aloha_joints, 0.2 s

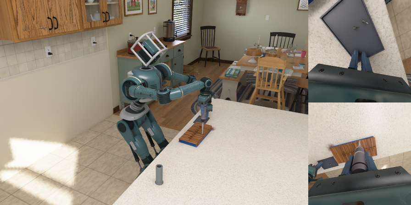R joints 96 19 -83 74 -87 101 59, 531 -79 238, 0 0 -100, -6 -100 0, 33. L joints 54 55 -68 102 70 -86 90, 439 282 17, 0 0 -100, -73 69 0, 11. Torso joints 342. Base. Camera 1035 -1652 985, -45 80 -39, 87 49 0
[0.948, 0.968, -1.183, 1.778, 1.213, -1.504, 1.570, 0.10, 1.673, 0.331, -1.441, 1.290, -1.520, 1.755, 1.031, 0.30, 0.342, 0.000, 0.000, 0.000]

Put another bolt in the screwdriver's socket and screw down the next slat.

[0.952, 0.971, -1.180, 1.783, 1.216, -1.509, 1.572, 0.19, 1.674, 0.332, -1.440, 1.290, -1.519, 1.756, 1.031, 0.00, 0.342, 0.000, 0.000, 0.000]
